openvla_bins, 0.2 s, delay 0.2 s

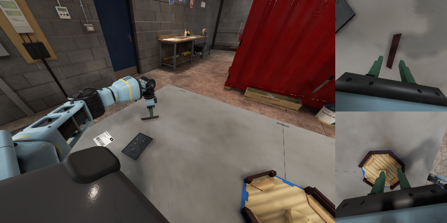R 491 249 118, 0 79 61, -36 57 -74, 33. L -113 6 757, 1 79 62, -26 -60 76, 45. Base. Head 38 38. Camera 526, 0 -79 -62

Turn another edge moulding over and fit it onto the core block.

128 128 128 128 128 128 77 127 138 137 128 128 128 104 128 128 128 128 128
